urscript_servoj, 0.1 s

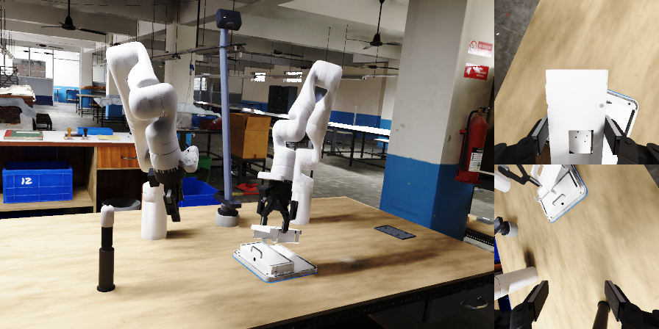R joints -34 39 -32 75 2 91 69, 474 -386 241, -32 33 -89, 83 -36 -43, 77. L joints 29 34 -25 99 24 36 2, 442 -53 146, 19 -20 -96, -91 -39 -10, 71. Camera 1456 -725 551, -86 47 -18, 47 88 8
servoj([-0.6003, 0.6823, -0.5546, 1.3124, 0.0373, 1.5968, 1.2012]) # right
rq_move(24) # right
servoj([0.4978, 0.5855, -0.4296, 1.7253, 0.4206, 0.6266, 0.0345]) # left
rq_move(42) # left

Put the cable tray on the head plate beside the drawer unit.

servoj([-0.6938, 0.5776, -0.5657, 1.4097, 0.1003, 1.5122, 1.3377]) # right
rq_move(18) # right
servoj([0.5059, 0.5826, -0.3861, 1.7161, 0.3446, 0.6711, -0.0999]) # left
rq_move(70) # left
